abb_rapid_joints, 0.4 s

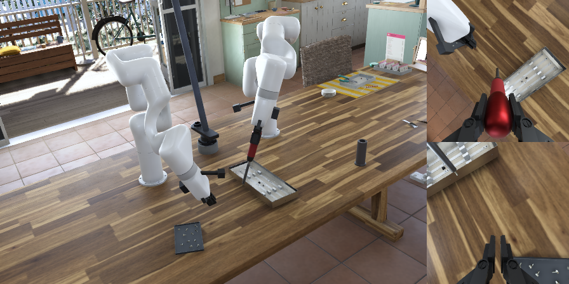R joints -13 1 10 143 42 41 -96, 461 -283 93, 8 44 -90, 86 -48 -16, 8. L joints 12 14 29 96 10 63 -100, 472 -69 276, -8 -30 -95, -70 70 -16, 35. Camera 1476 -857 920, -76 46 -46, 55 83 -8
T_ROB_R: MoveAbsJ [-13.4,0.8,10.0,143.1,42.3,40.9,-95.6], vmax, fine, tool0;
T_ROB_R: g_MoveTo 8.0;
T_ROB_L: MoveAbsJ [12.4,14.2,29.1,96.5,10.3,63.5,-99.9], vmax, fine, tool0;
T_ROB_L: g_MoveTo 34.7;

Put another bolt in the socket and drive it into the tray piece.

T_ROB_R: MoveAbsJ [-12.8,8.7,5.3,131.7,9.6,43.8,-56.8], vmax, fine, tool0;
T_ROB_R: g_MoveTo 9.0;
T_ROB_L: MoveAbsJ [15.5,22.0,23.9,82.8,1.1,73.9,-82.0], vmax, fine, tool0;
T_ROB_L: g_MoveTo 0.0;
